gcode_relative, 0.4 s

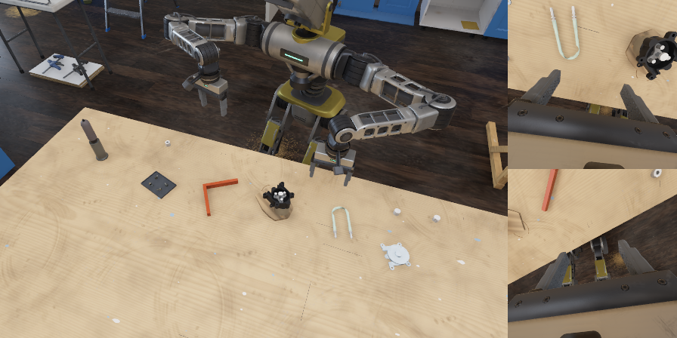R 397 -142 243, -1 1 -100, 0 -100 -1, 81. L 381 318 173, 0 0 -100, 30 -95 0, 98. Base. Camera 1054 530 1002, -52 -39 -76, -60 80 -1

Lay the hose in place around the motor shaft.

T1 G91 G1 X27.2 Y-64.0 Z-50.9 A-0.1 B-0.1 C0.2 S67.8
T2 G91 G1 X20.8 Y60.4 Z-56.7 A0.2 B-0.3 C9.4 S89.0
